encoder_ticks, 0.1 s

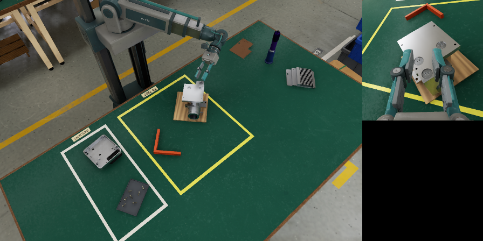R joints -35 78 57 55 -66 -98 -61, 584 128 162, 34 -87 -36, -94 -28 -21, 28. Torso joints 635. Base. Camera 1283 -489 1185, -45 31 -84, 62 78 -5
1646,2935,57,55,1298,930,1359,28,635,0,0,2048

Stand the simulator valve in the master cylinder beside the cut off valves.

1669,2976,59,57,1401,916,1407,28,635,0,0,2048
